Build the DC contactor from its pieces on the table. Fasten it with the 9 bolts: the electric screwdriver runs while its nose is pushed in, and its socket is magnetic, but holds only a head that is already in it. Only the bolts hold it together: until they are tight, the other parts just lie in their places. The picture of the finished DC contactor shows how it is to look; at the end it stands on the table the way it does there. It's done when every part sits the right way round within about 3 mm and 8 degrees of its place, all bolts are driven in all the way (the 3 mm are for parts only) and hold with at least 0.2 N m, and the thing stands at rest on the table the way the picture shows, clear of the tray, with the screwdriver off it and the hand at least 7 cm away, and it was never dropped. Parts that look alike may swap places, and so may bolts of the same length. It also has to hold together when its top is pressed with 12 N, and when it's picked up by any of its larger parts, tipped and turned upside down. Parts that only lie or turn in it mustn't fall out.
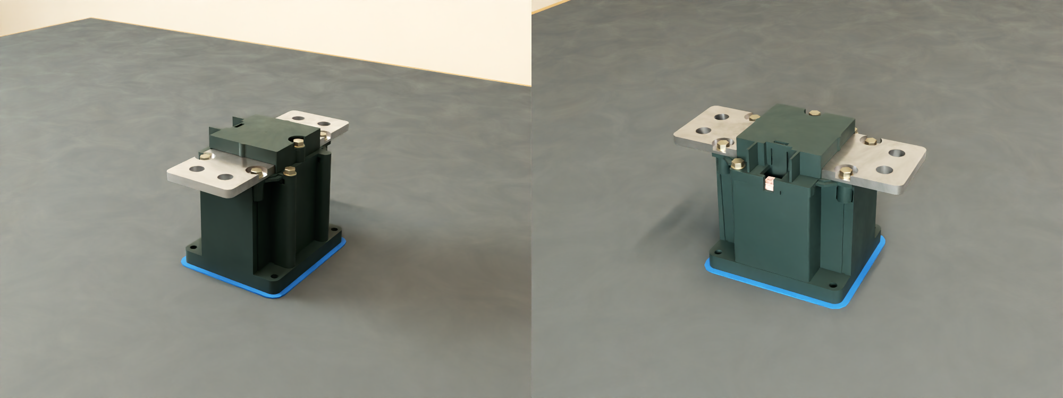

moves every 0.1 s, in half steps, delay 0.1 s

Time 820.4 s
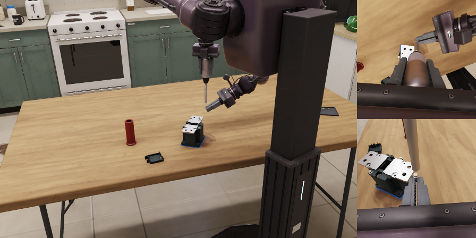C527 R526675620414548484481500598003e634585644 L525632621500600501596500471034e477535571

R500498497 L501510494
L499504496
L499500496
hold
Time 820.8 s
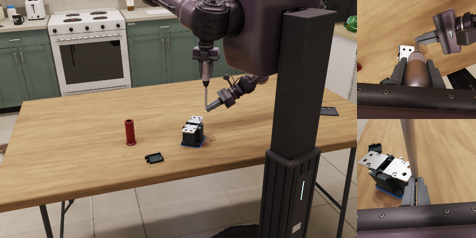C527 R526675620414548484481500598003e635585644 L526635620500600501596500471034e477536571

L500500497
hold
hold
L499500496
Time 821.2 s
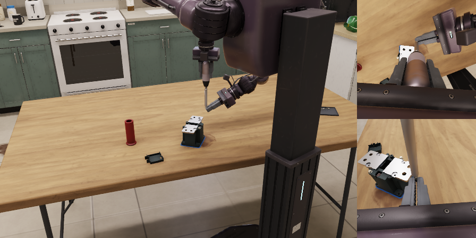C527 R526675620414548484482500598003e634585644 L526635620500600500596500471034e477536571

L499498496
L501498494
L502498496
hold
L502500499
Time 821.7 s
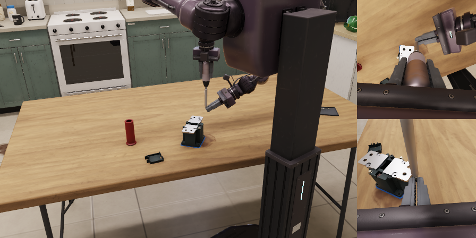C527 R526675620414548484481500598003e634585644 L526635620500600501596500471034e477536571

L500500500502510499500e506494501
L499500496502524499500
L498500494500534500500
L501500494500538500500
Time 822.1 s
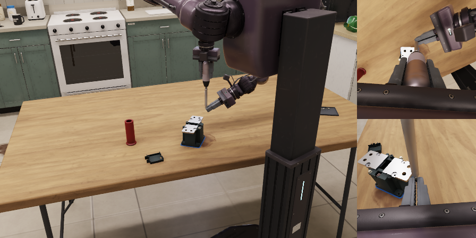C527 R526675620414548484481500598003e635585644 L526635620500600501592500460034e478535571

L499502496500538500500
L500502497500538500500
L499500498500536500500
L499500498500536500500e509488503
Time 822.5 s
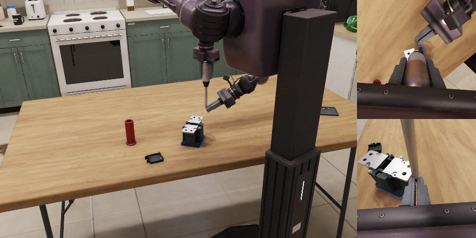C527 R526676620414548484482500598003e635585644 L526635620500600501576500435034e479533571

L500500497500538500500
L502498496502538499500
L501498494502536499500
R500498497 L498498497499536498500
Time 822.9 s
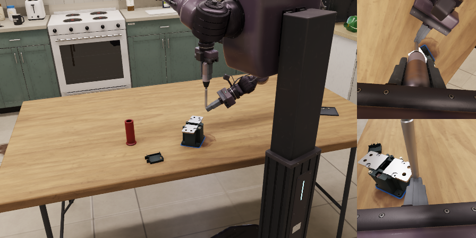C527 R526675620414548484481500598000e635585644 L526636620500600501554501416034e480531571

L499498498497538500500
L499498498500538500500e512486504
L499496496500538500500
L499496496500536500500
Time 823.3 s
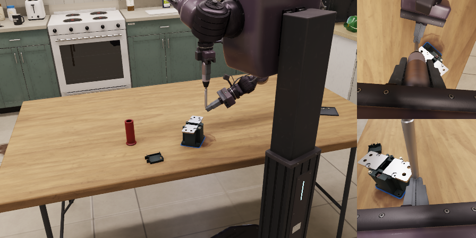C527 R526675620414548484482500598000e635585644 L526636620501600500527500404034e481528572

L499498496500536500500
L499498496500536500500
L499498496500528500500
L499498496500514500500
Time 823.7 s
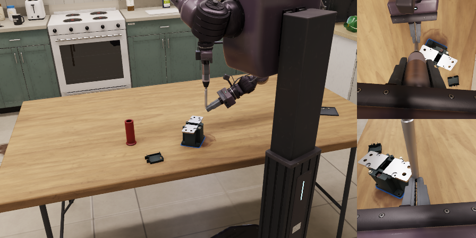C527 R526675620414548484481500598002e635585644 L526636620501600501500501400034e483526571

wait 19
R500500497500500500514
R500500497500500500511
hold
R500498497
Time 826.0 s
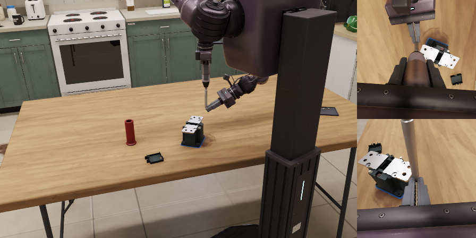C527 R526675620414548484481500598003e635585644 L525636620501600501497501400034e483526571

hold
hold
hold
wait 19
R503500498
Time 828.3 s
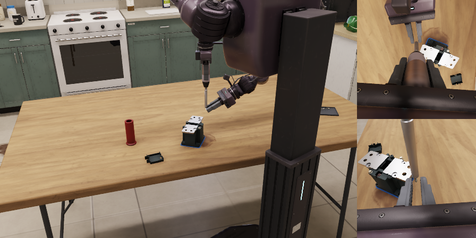C527 R526675620414548484481500598014e635585644 L525636620501600500496500400034e483526571

R509500499
R521500502499502498500
R532500504496502498497
R548502510489506495507
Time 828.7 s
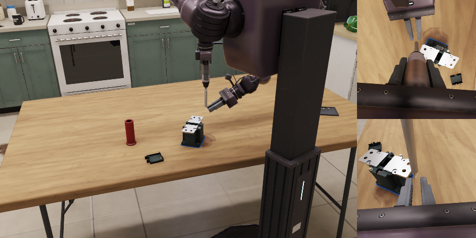C527 R529675621414548484482501598014e636584644 L525636620501600500496500400034e483526571

R566502517480514489500 L499496496
R580504524470522482500 L498496490
R587508527460528477500 L493496480
R592510531453536472500e550460487 L486496466
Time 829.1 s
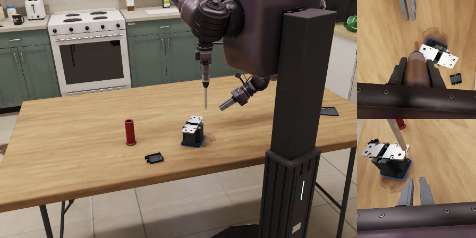C527 R545677626417554485496521598011e647579641 L525636619501600500496500400034e482526571

R598512532449542469500 L478496454
R599510533449546469500 L475498447e473488472
R597510535451546468500 L478498440
R598510536452548470500 L478496437498500501500
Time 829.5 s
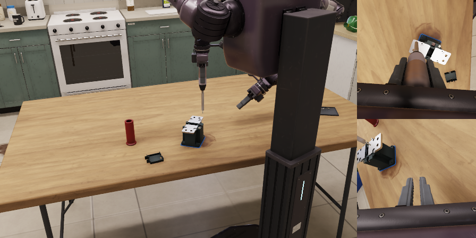C527 R567679633426567488535553578011e659570637 L521636609501600501497501400034e477524566

R602512534454552469500 L477496436
R602510534457556469500 L476496438
R599508533459556470500 L479496439
R601510532462558470500 L481498445e480492465
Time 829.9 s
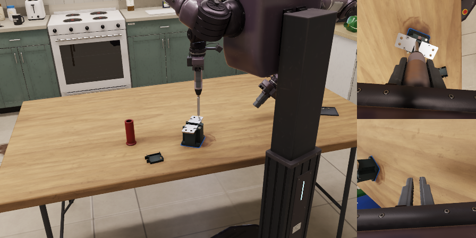C527 R590682641439578490572561534011e668563631 L515635596501600500497500400034e469522557

R602510531463560472500 L484504450
R603510533466562472500 L489508459
R600510538469562473500 L492510471
R598510539471564472500 L495510482
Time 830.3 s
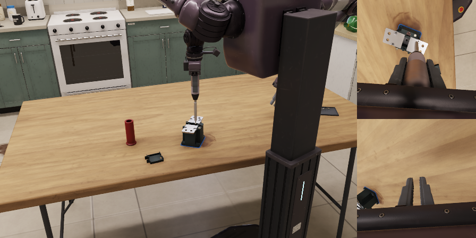C527 R613684648452587492587546480011e673558626 L512637586501600500496500400034e465522551

R598508536473566472500 L497508492
R600508535477566474500 L499502496
R603510533480568475500
R605510532482570474500
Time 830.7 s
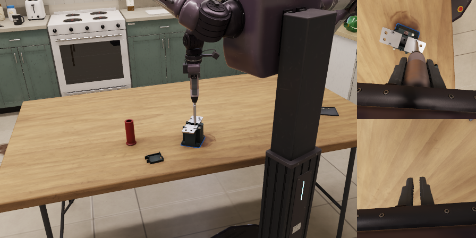C527 R635687657467594494570521432011e675556623 L512639585501600500496500400034e464523550

R603508536484570474500
R598506536488570476500
R599508533491572477500
R597508530494570477500
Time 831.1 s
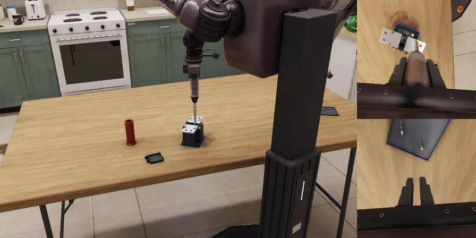C527 R658689665483598497526502403011e674556624 L512639585501600500496500400034e464523550

R594506530497566478500
R579512525499556481500
R559522522500544486500
R538528515501530492500e472528527
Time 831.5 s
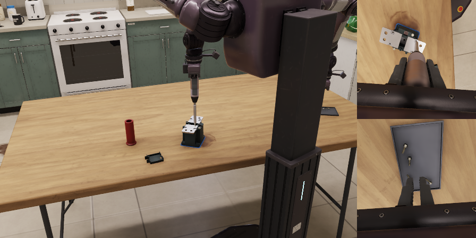C527 R678692671497600499479498402011e672559626 L512639585501600500497500400034e464523550

R521526505501516494500
R507518503
R501514494 L499498496
R499506496502500499500
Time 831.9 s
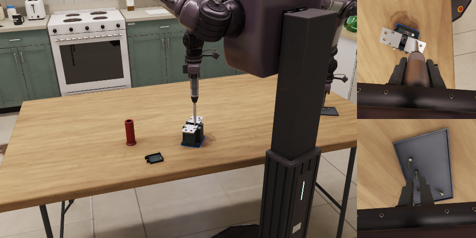C527 R682698673500600499468499405011e668564631 L512639585501600500497500400034e464523550

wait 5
R500498497
hold
hold
hold
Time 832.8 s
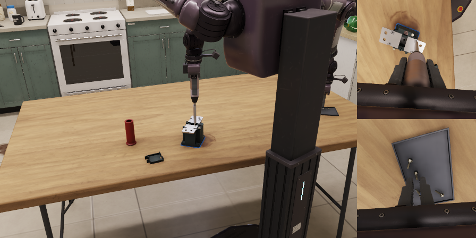C527 R682698673500600500468500405011e667565631 L512639585501600500497500400034e464523550

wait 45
R499500498
R496506498 L499500498
R496510498500498500500 L496504498
R499512498 L498506497
R499514498 L498508497
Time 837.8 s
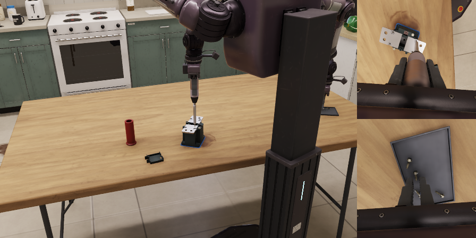C527 R681700673500600499469499405011e666567632 L511639585501600500496500400034e464523550

R496512498 L498506497
R498508497500500500489 L499504498
L499502498
R500500497
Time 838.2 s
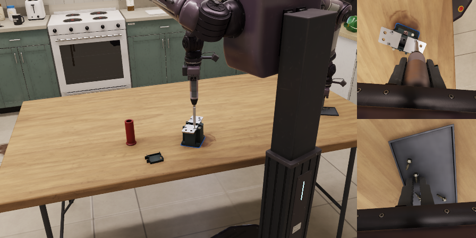C527 R681703673500600499469499405010e664569632 L511641585501600500497500400034e464525551

L500500497
hold
L500500497
hold
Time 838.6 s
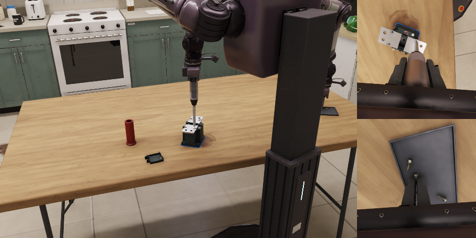C527 R681703673500600499469500405003e664569633 L511642585501600500497500400034e464525551

L499500496
hold
hold
hold
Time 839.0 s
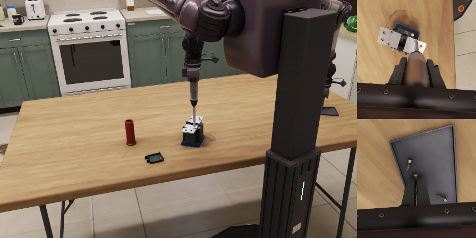C527 R681703673500600500469500405003e664569633 L511643585501600500497500400034e464526551

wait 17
L500496497
L503496498
hold
L502496499
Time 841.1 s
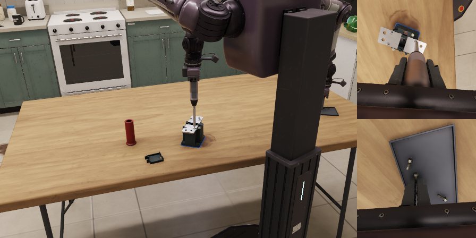C527 R681703673500600500469500405003e664569633 L511642585501600500497500400034e464526552

hold
L499498498
hold
L500500497
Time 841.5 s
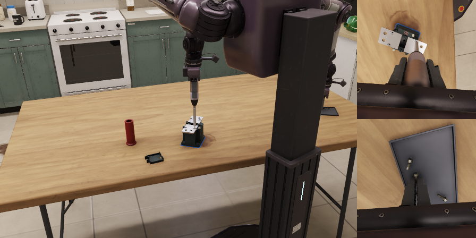C527 R681703673500600499469500405003e664569633 L511642585501600500497500400034e464526552

hold
hold
L500498497
hold
hold
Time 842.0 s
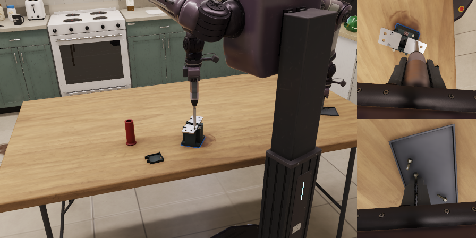C527 R681703673500600499469500405003e664569633 L512643585501600500497500400034e464526552

hold
hold
hold
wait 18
L499502496
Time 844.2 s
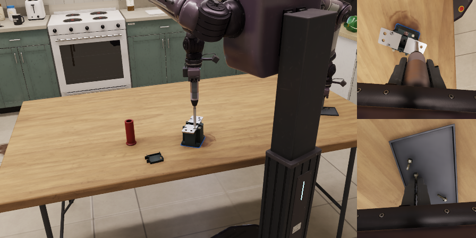C527 R681703673500600499469500405003e664569633 L512643585501600500497500400034e464526552

L499506496
L500510497
L500510497
L500512497
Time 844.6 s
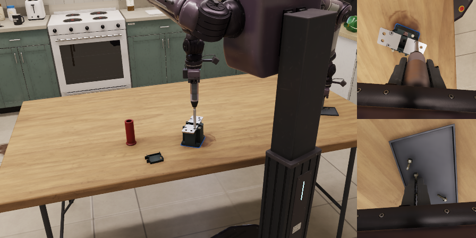C527 R681703673500600500469500405003e664569633 L512644585501600500497500400034e464527553

L500512497
hold
R499500496500500500500 L498506497
hold
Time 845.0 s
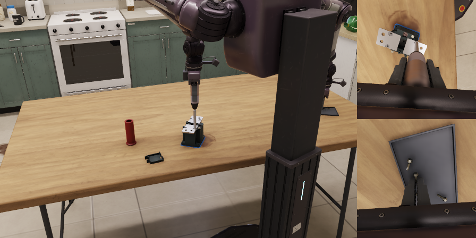C527 R681703673500600500469500405003e664569633 L512646585501600500497500400034e464528554

hold
hold
L500506497e480540492
R499496496
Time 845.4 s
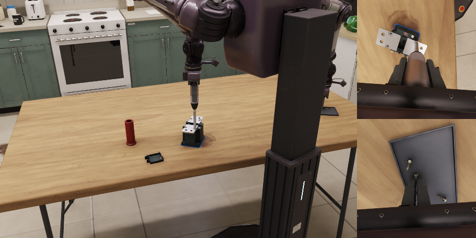C527 R681703673500600500469500405003e664569633 L512646585501600499496500400034e464528553

R499488496
R497476495500498500500
R491466494500494503500
R480460489500484507500 L499506496
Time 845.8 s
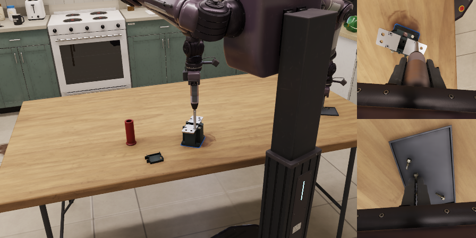C527 R681701673500600499470499405003e666567632 L512647585501600499496499400034e461533552

R467458484501472512500
R445464477501458516500
R427474473502444523500
R413482470505434528500
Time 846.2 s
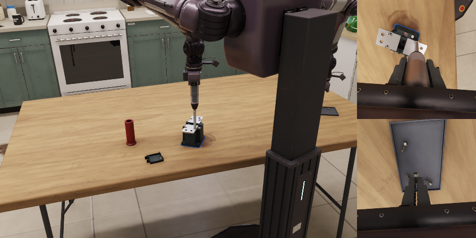C527 R673692670492600499490498400003e672559627 L512647585501600500496500400034e461533552

R406488466509428530500
R400488462512426531500 L499506498
R403486463516428533500
R403486465521430534500
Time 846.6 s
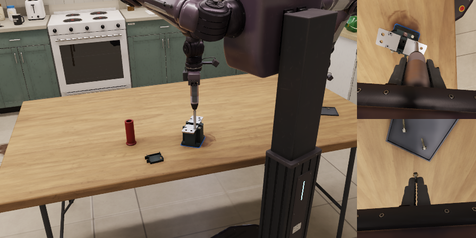C527 R652690663471596495543508410003e674557625 L512647585501600499496499400034e461533552

R404488467524432534500 L499506496
R404488464530432535500
R404486460532434536500
R405486462535438536500
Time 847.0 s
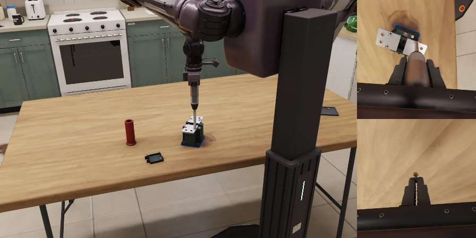C527 R631687656451587492576539448003e673558625 L512647585501600500496500400034e461533552

R404488464541440537500
R406486466544442538500
R408484469546446538500 L500506497
R405482469549448539500e471526525
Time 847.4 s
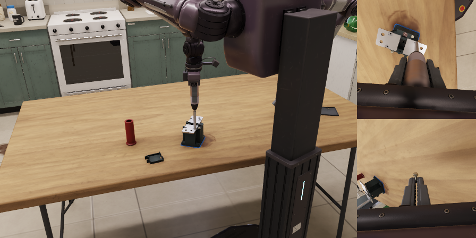C527 R609684648433573489573568502003e671561628 L512647585501600500496500400034e461533552

R406482463552452539500
R406480466555456540500
R410482465555458540500 L498506497
R411484467557462540500
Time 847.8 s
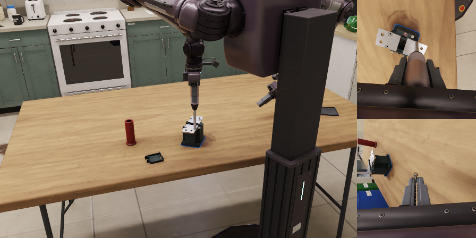C527 R588681642418556486541574554003e665568633 L512647585501600499496499400034e461533553

R412488464561466543500
R410488465563472541500
R406486466563476541500 L500506497
R411486470557480536500
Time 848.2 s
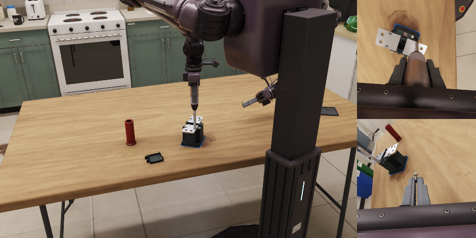C527 R568678635408535484502546589003e655579636 L512647585501600500497500400034e461534553

R420486473548484530500
R435488480536490524500
R450494481523494516500
R466496487513498508500
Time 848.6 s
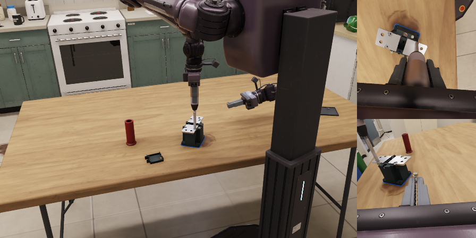C527 R550675630403519482483508598003e645590637 L512648585501600499497499400034e461534553

R480498492
R489498495
L499506498
hold
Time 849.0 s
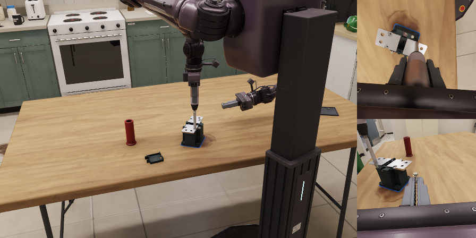C527 R545675628403516482482502598003e642592637 L512648585501600500497500400034e461534553

hold
hold
L499506496
hold
hold
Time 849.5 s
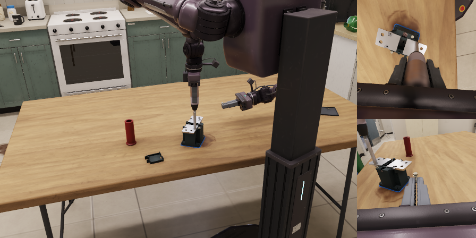C527 R545675628403516482482502598003e642592637 L512648585501600500496500400034e461534553

hold
L499506498
hold
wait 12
L500502497
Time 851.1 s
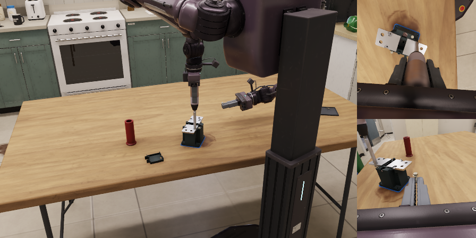C527 R545675628403516482482502598003e642592637 L512648585501600499496499400034e461534553

L500498497
L499494496
L500486497
L503476500
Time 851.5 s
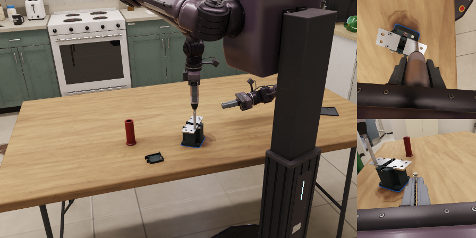C527 R545675628403516482482502598003e642592637 L512647585501600500496500400034e461533553

L510466510
L520466522
L532466536e528482529
L544468552
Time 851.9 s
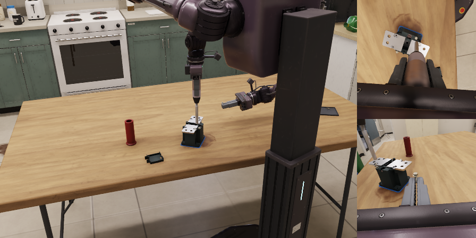C527 R545675628403517482482502598003e642592637 L515640589501600500497500400034e463530553

L551472567
L556476573
L555480576503500500500e560496558
L556480573
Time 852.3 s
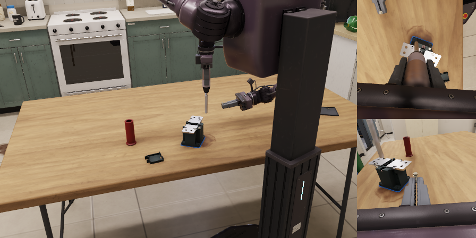C527 R545675628403516482482502598003e642592637 L527635604501600499496499400034e473528564

L556478570
L557480568
L555482564
L545488551501498502500
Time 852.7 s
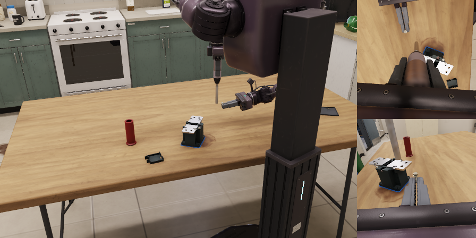C527 R545675628403516482482502598003e642592637 L540631620500600500496500400034e487528575

L534492538e550502523
L519496521
L509498509
hold
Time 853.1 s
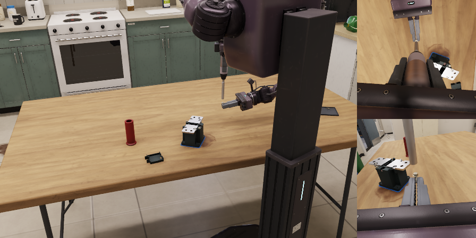C527 R545675628403516482482502598003e642592637 L546630628499600500497500400034e497529580

hold
hold
hold
hold
hold
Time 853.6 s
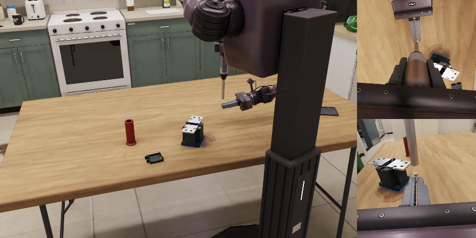C527 R545675628403516482482502598003e642592637 L546630628500600501497501400034e498529580

hold
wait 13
L499500496
L498504494
L497508495
